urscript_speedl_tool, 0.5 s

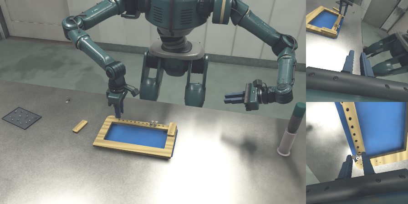R -144 777 945, 0 100 -1, -24 -1 -97, 24. L 303 699 938, -87 36 34, 29 -17 94, 16. Base. Camera 832, 0 61 80, 100 0 0

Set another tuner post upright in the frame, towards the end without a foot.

speedl(in_tool([0.001, 0.001, 0.014, 0.00, 0.00, 0.00]), a=5) # right
rq_move(215) # right
speedl(in_tool([0.000, 0.000, 0.000, 0.00, 0.00, 0.00]), a=5) # left
rq_move(217) # left
set_base([0.000, 0.000, 0.000])
